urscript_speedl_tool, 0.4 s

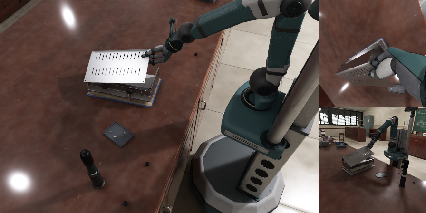R -70 742 883, -97 25 9, 26 95 17, 0, tips 13 41 124, 21 51 125, 3 53 126. Base. Camera 944, -1 78 63, 100 1 0

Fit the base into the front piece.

speedl(in_tool([-0.015, 0.097, -0.005, 0.00, -0.03, -0.07]), a=5)
rq_move(255)
set_thumb([0.003, -0.002, 0.002])
set_index([0.000, 0.000, 0.000])
set_middle([0.001, -0.002, 0.000])
set_base([0.000, 0.000, 0.000])
